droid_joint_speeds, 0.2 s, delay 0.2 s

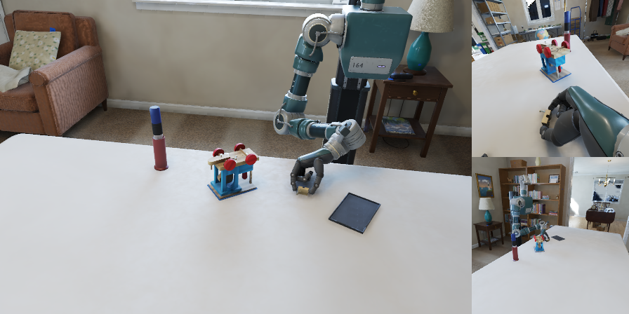R joints 3 13 -33 115 -45 -105 136, 466 -174 15, 70 -13 -71, -18 -98 -1, 21, tips 15 22 124, 15 72 125, 6 43 74, -10 40 66, -21 39 59. Torso joints 648. Base. Camera 1397 -248 662, -85 -12 -51, -15 99 1

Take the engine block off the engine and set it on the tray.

[0.00, 0.00, 0.00, 0.00, 0.00, 0.00, 0.00, 1.00, 0.000, 0.003, -0.007, 0.004, -0.002, -0.007, 0.000, 0.000, -0.016, 0.000, 0.000, -0.012, 0.000, 0.000, -0.013, 0.000, 0.000, 0.000, 0.00]
